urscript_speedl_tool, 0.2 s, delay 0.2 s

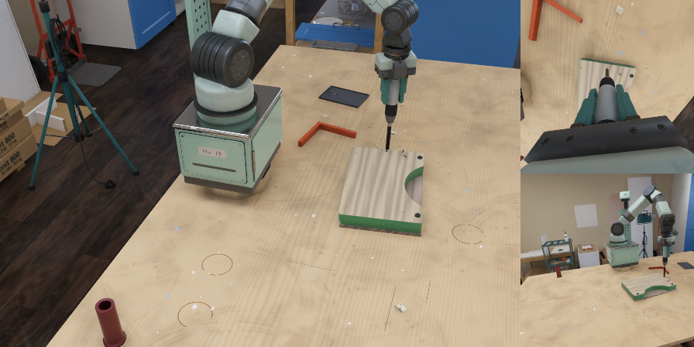R 317 770 1392, 0 100 0, 99 0 11, 32. Camera 1749, -3 58 81, 100 5 0

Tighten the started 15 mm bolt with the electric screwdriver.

speedl(in_tool([0.012, 0.001, 0.014, 0.00, 0.00, 0.00]), a=5)
rq_move(254)
